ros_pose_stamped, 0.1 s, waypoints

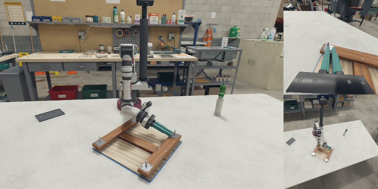R 419 167 810, 47 80 -37, 86 -50 -1, 6. Camera 1093 -66 1278, -92 13 -36, 13 99 2
pose: {position: {x: 0.4190, y: 0.1674, z: 0.8096}, orientation: {x: -0.719, y: -0.409, z: -0.485, w: 0.284}}
gripper: {position: 0.0060}

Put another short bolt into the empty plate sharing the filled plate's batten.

pose: {position: {x: 0.4187, y: 0.1673, z: 0.8099}, orientation: {x: -0.719, y: -0.412, z: -0.486, w: 0.277}}
gripper: {position: 0.0100}
